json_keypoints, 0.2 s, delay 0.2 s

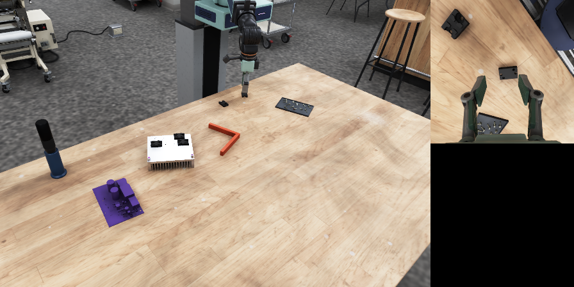R 445 -242 55, 0 -1 -100, -74 67 0, 56. Base. Camera 1339 -1187 723, -59 52 -61, 64 77 4
{"arm": {"points": [445.3, -240.9, 174.7, 473.0, -267.6, 54.9, 416.9, -216.8, 54.5]}, "base": [0.0, 0.0, 0.000]}

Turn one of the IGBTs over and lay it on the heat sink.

{"arm": {"points": [438.5, -227.5, 158.4, 468.1, -251.6, 38.5, 408.2, -205.4, 38.3]}}
